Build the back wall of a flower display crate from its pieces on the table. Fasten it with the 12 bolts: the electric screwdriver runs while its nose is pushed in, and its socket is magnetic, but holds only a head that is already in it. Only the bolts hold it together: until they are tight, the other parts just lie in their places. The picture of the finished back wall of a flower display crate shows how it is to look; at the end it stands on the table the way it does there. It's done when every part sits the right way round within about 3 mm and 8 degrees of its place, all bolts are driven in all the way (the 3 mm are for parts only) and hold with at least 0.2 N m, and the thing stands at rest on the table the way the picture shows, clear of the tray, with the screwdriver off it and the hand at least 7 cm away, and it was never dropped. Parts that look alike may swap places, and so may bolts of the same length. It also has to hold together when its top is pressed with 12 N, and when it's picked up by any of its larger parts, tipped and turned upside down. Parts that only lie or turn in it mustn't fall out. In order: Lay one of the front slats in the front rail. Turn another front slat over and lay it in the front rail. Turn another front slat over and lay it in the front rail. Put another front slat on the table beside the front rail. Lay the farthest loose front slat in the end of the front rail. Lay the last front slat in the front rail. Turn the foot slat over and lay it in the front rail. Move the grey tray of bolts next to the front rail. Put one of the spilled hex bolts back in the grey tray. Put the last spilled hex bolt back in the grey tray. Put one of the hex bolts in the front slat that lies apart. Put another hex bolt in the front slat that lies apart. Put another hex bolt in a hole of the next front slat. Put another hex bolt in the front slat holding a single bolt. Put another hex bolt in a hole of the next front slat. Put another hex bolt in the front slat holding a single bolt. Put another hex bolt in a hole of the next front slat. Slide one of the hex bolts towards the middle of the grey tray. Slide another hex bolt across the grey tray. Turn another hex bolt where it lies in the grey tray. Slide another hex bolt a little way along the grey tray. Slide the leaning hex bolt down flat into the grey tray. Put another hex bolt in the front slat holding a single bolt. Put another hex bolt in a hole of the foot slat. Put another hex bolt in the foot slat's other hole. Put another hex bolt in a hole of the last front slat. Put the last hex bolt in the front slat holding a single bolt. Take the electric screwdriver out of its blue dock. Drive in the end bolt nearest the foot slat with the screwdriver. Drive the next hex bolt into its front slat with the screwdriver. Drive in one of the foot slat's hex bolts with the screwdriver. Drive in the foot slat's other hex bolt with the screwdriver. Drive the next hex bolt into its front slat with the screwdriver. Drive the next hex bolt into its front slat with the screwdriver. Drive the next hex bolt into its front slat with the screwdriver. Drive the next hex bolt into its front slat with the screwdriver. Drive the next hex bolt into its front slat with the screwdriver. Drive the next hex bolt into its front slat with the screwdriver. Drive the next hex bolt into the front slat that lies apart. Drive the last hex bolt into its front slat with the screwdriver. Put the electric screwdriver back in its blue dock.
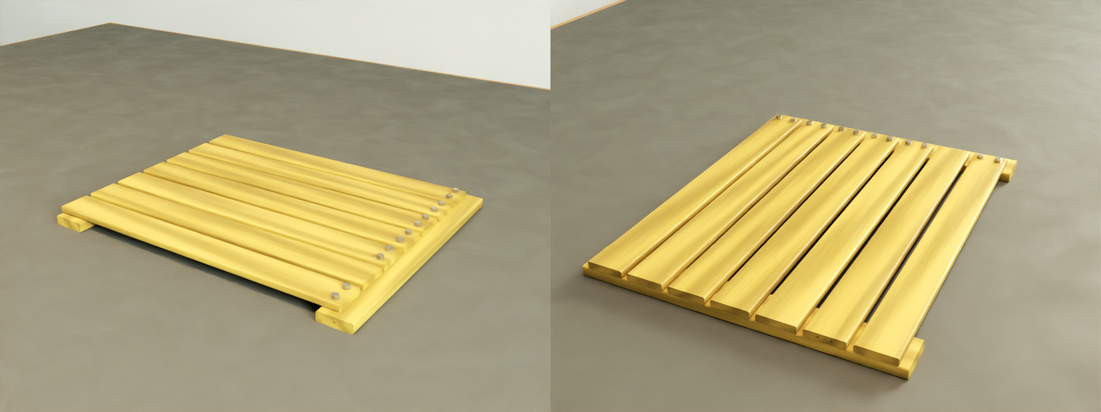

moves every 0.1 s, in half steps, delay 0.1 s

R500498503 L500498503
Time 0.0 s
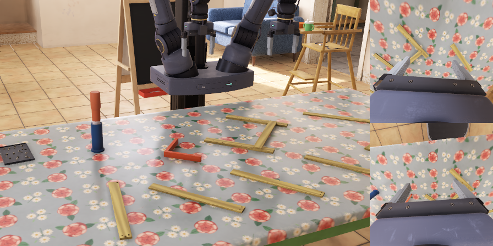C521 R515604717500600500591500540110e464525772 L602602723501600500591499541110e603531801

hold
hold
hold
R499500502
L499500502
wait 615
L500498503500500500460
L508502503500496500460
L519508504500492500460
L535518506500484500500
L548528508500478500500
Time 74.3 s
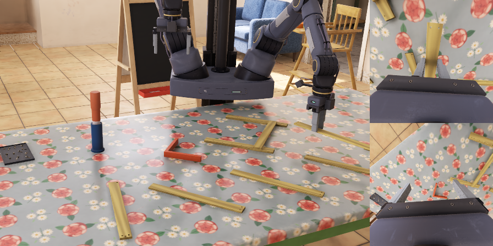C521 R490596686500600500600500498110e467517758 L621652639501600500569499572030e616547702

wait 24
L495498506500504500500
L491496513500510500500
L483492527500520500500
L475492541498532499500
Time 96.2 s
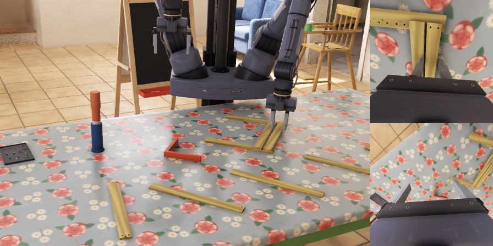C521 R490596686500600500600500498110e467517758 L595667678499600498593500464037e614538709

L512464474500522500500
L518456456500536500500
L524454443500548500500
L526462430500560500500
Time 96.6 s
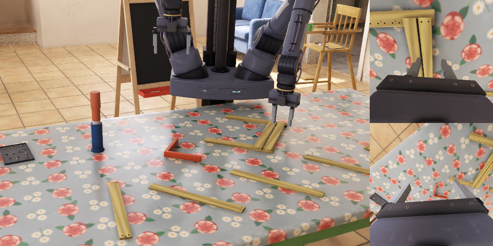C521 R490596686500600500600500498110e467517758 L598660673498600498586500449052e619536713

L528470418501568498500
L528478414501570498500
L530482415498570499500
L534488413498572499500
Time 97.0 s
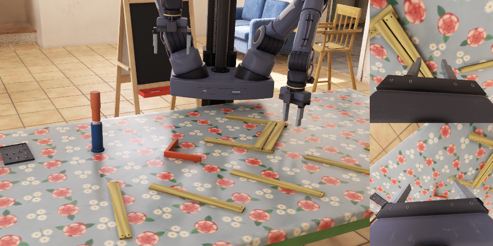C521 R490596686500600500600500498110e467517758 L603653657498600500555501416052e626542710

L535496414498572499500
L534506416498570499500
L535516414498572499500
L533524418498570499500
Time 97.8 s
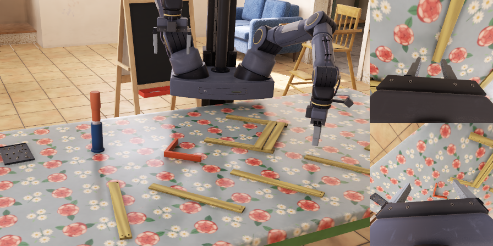C521 R490596686500600500600500498110e467517758 L617659622499600501461501408052e629571694

L506528482498516499500
L503520492497508500500
L498512499
L499506502
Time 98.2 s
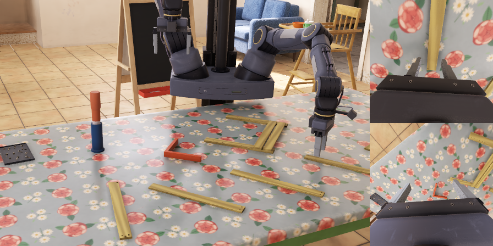C521 R490596686500600500600500498110e467517758 L619665617500600500448500415052e626580690

hold
hold
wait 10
L499500502500500500490
L499504502
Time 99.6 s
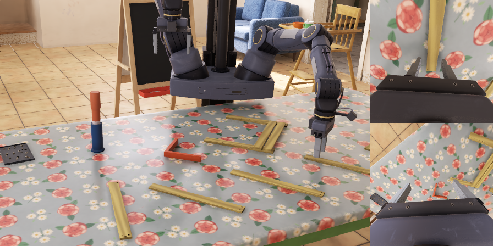C521 R490596686500600500600500498110e467517758 L619666617500600500448500415052e626580690

L499510502
L499516502
L497518500500498497500
L497516500
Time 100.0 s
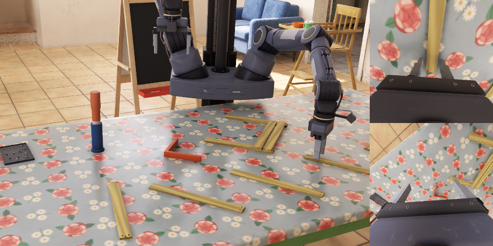C521 R490596686500600500600500498110e467517758 L619668617500600500448500415042e626581690

L497512500500500500500
L499506502
L498502503
hold
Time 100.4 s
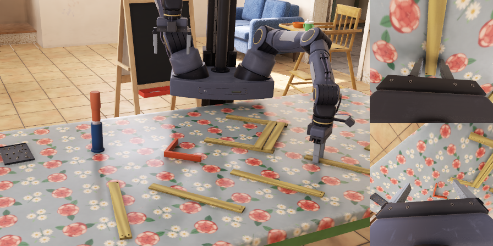C521 R490596686500600500600500498110e467517758 L618671616500600500448500414042e625583689

hold
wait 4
L500496500
hold
hold
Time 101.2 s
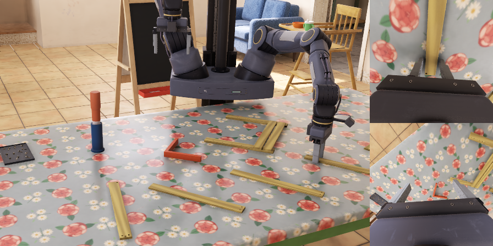C521 R490596686500600500600500498110e467517758 L618671616500600500448500414042e625583689

L500498503
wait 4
L499498502500500500479
hold
hold
hold
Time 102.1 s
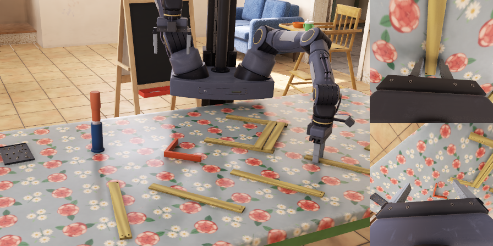C521 R490596686500600500600500498110e467517758 L618671616500600500448500414032e625583689

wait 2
L500496503
L500486503
L500474503
L499458502
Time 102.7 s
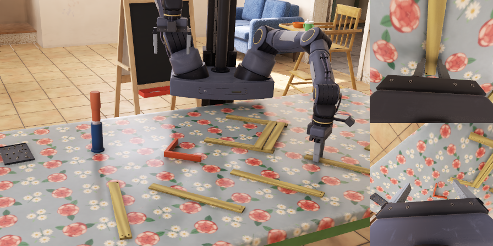C521 R490596686500600500600500498110e467517758 L618670617500600500448500414030e625583689

L498448503
L502454501
L502470501
L502486501
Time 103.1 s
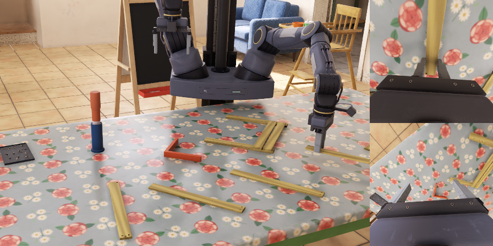C521 R490596686500600500600500498110e467517758 L618661617500600500448500414030e625577690

hold
hold
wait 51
R500500503500500500460
R509502502499500494460 L499494502
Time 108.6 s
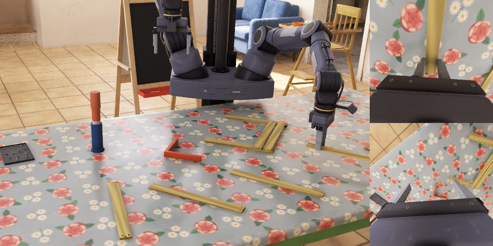C521 R490596686500600500600500498110e467517758 L618660616500600500448500414030e625577691

R523504502499500487460 L499488502498498499500
R544508500499500474460 L498478503498490499500
R566512498498500462460 L495472506501482498500
R590516496499500447500 L490464510503470500500
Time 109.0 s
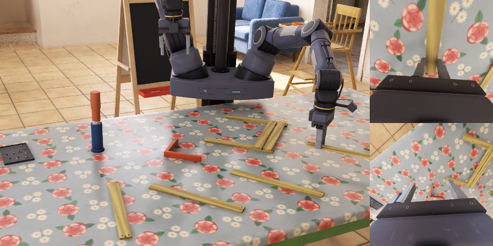C521 R495598686509600500600491498077e467517758 L618658617501600500451500413030e625575691

R608516498501500438500 L486458512503456500500
R618518498498500434500 L485458517504444498500e494478505
R621522494497500436500 L484460518506436499500
R618524492498500439500 L483464520506432499500
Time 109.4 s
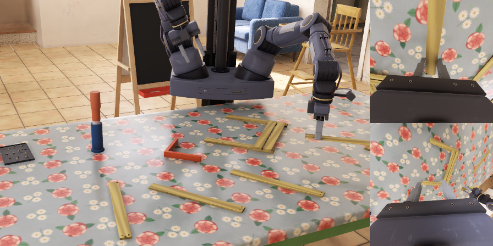C521 R516601685548588500588452499052e466518754 L616650619501600502479502402030e624570692

R615524492498500442500 L484462518506432499500
R615528495499500440500 L482464521509432502500
R611534497498500439500 L481466523512434504500
R608536495499502437500 L477468525517436507500
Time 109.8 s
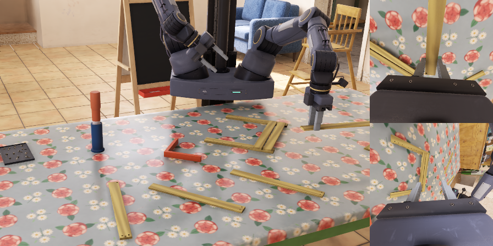C521 R541607683580560500560420499052e465523739 L612643622499600507527507404030e622564694

R603536491499502437500 L468468526521438513500
R594530490498502442500 L464468528523440519500
R588524492498502449500 L463466530527440525500
R578516498498502459500 L466464530526442529500
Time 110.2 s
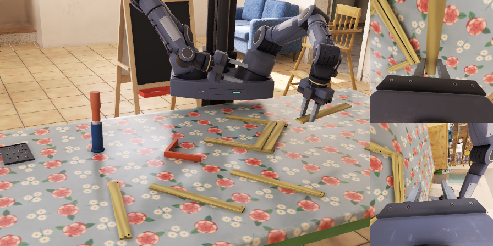C521 R562614681598521499521402499052e459545712 L606637627485597517565523428030e622563694

R570510502498500472500 L465468527524442532500
R556504504499500487500 L467470525520448537500
R544500505 L467468521516452542500
R529498504 L469468519516460549500
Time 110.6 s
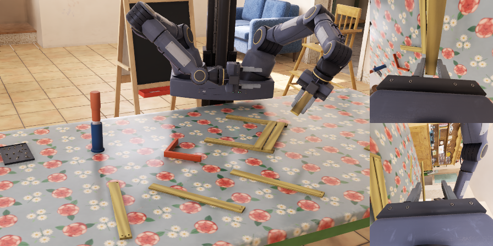C521 R577617681600500499500400500052e461565698 L599630632456587521580549465030e629563697

R519496501 L466470520514468555500
L467474521512476561500
R502498501 L469476519512480565500
L473476517509484566500e560564519
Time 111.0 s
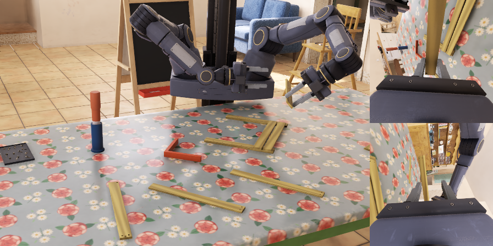C521 R581616681600500499500400500052e463566696 L592624636423562514561579490030e641565703

L475474517506486566500
L480474517505488561500
L482478514503490550500
L487482511502492538500
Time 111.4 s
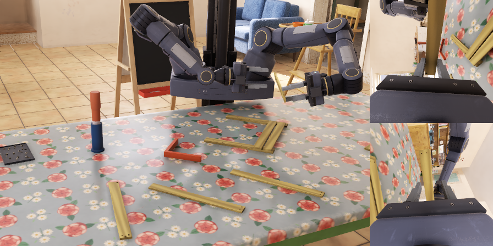C521 R581617681600500499500400500052e463566696 L587619639402520507520598499030e652578708

L492488507499494524500
L496494505501496513500
hold
hold
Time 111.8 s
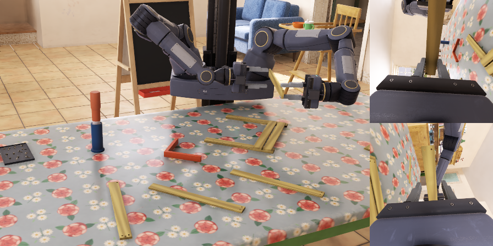C521 R581617681600500499500400500052e463566696 L585617640400500502500600500030e656584710

hold
L498498503500500500500
hold
L499498502
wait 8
R500498503498500499490
R502498504
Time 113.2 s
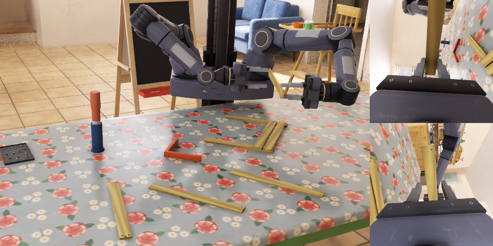C521 R581617681600500499500400500052e463566696 L585617640400499502499600500030e656584710

R506498505
R514498505501502498500
R516498505
R515500506
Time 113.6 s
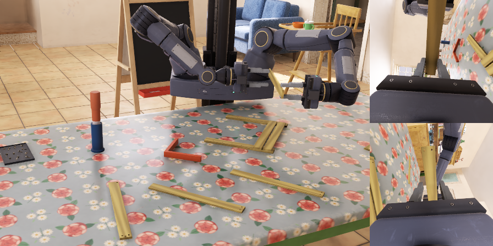C521 R583616681600499498499400500042e464568695 L585617640400499502499600500030e656584710

R515500506
R514500505
R509498504
R505498504
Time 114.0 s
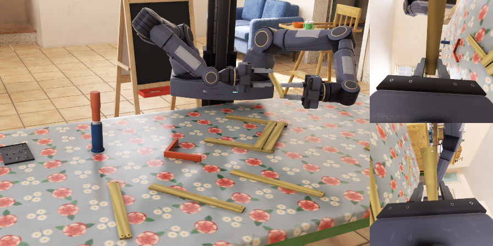C521 R587617682600499498499400500042e466569694 L585617640400499502499600500030e656584710

R503500502
hold
hold
hold
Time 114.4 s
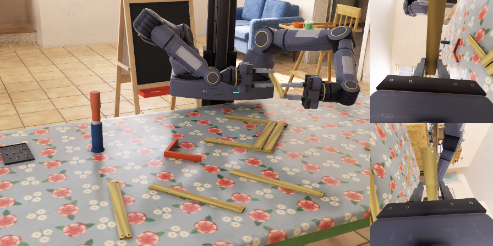C521 R588617682600499498499400500042e467570693 L585617640400499502499600500030e656584710

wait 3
R497496500
hold
R496496499
hold
hold
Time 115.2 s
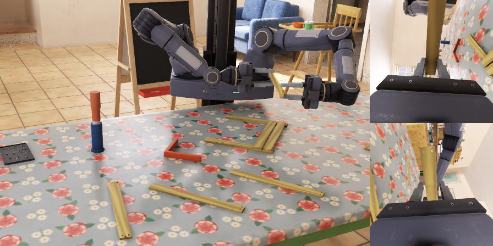C521 R587616682600499498499400500042e467569693 L585617640400499502499600500030e656584710

hold
hold
hold
hold
hold
R499498502500500500479
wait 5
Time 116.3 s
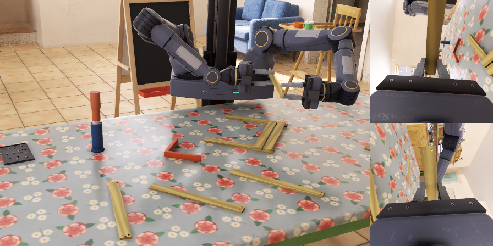C521 R587616682600499498499400500030e467569693 L585616640400499502499600500030e656584710

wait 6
L498498503500500500516
hold
hold
L499498502
hold
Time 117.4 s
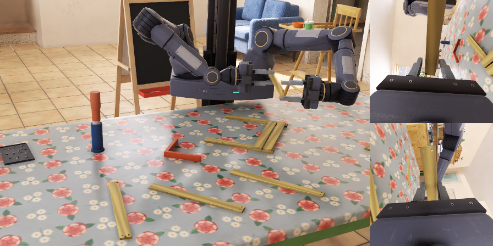C521 R587616682600499498499400500030e467569694 L585617640400499502499600501046e656584710

L508498503
L518498503
L533498502
L544498500
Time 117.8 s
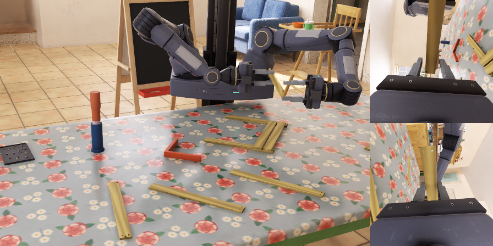C521 R587616682600499498499400500030e467569693 L588616641400499502499600501046e657584710

L542498501
L530498502
L515498503
hold
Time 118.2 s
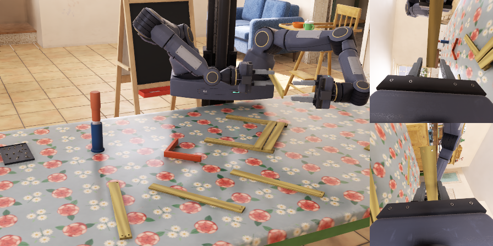C521 R587616682600499498499400500030e467569693 L596616640400499502499600501046e658585711

hold
hold
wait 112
R493500502499500502500
R483504500500502507500
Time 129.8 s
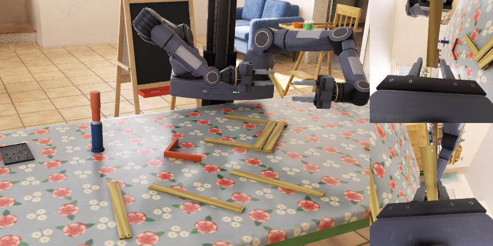C521 R587616682600499498499400500030e467569693 L596616640400499502499600501046e658585711

R465508494501504513500
R444514489501506523500
R425520487502506531500
R406526486500508540500
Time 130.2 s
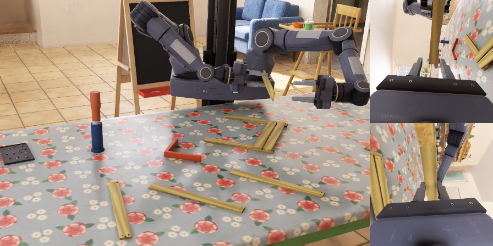C521 R579619680599512495512401499030e463563697 L596616640400499502499600501046e658585711

R399532486502510544500
R402540485505510551500
R418548490507510555500
R436556493508512560500
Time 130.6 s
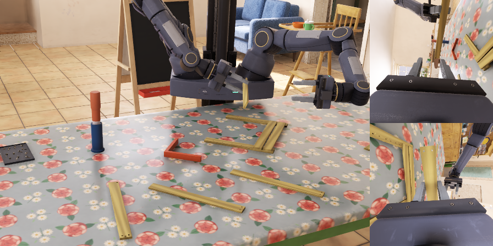C521 R559627676589544489543410494030e462544711 L596616640400499502499600501046e658585711

R457562498511514563500
R480562503511514563500
R504560508512514561500e655460512
R529556511513512557500e674478513
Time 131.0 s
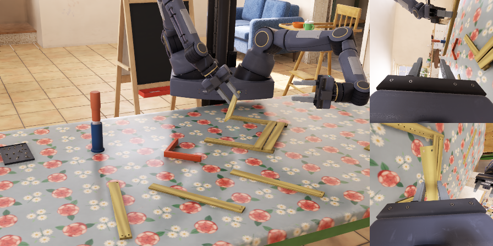C521 R551640676561578487576437483030e480531717 L596616640400499502499600501046e658586711

R547556517513512554500
R567552524511510550500
R580548529510510547500
R583544529510508540500
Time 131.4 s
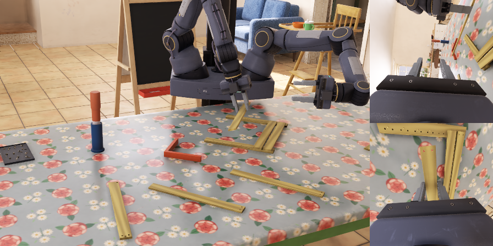C521 R562651680527596491591471471030e519530723 L596617640400499502499600501046e658585711

R578542530511508535500
R558540525509506529500
R539536518506506519500
R521532508503504510500
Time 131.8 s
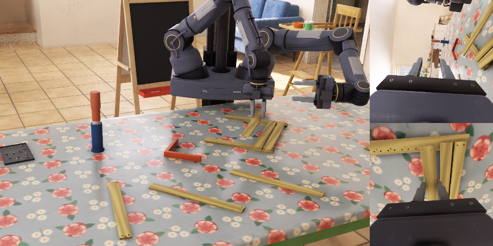C521 R577660685503600498594496465030e550542734 L596616640400499502499600501046e658585711

R509526502
R503518500
R500510500
R499504502500500500500
